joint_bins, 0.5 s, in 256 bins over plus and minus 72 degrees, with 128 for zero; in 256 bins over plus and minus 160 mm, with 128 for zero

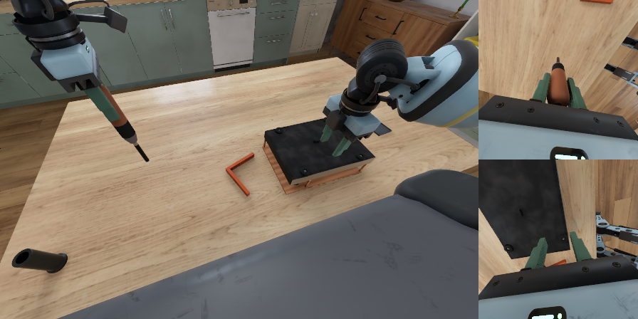R joints 99 75 -68 123 -91 98 -42, 401 -363 203, 1 -2 -100, -100 0 -1, 46. L joints 129 27 -84 83 -79 103 -22, 543 133 336, 1 -1 -100, -99 -17 -1, 32. Torso joints 418. Base. Head -18 53. Camera 178 -23 557, 57 -19 -80, -31 -95 0

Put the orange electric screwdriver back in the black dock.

128 128 128 128 128 128 128 106 128 128 128 128 128 128 128 0 128 126 153 128 128 128
